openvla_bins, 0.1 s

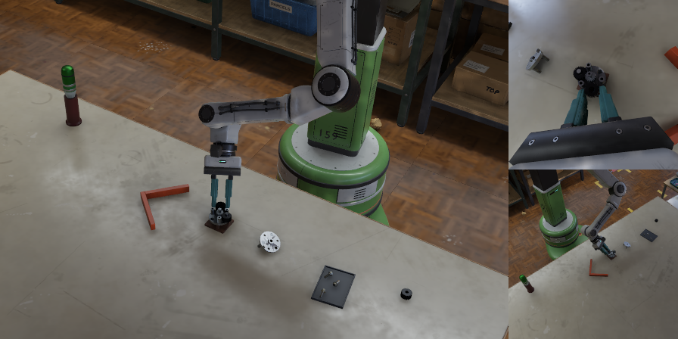R -87 88 1973, -5 100 -1, -100 -5 -1, 25. Base. Camera 1349, 5 -78 -63

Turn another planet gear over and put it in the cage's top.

128 129 128 128 128 128 0 128 128 128
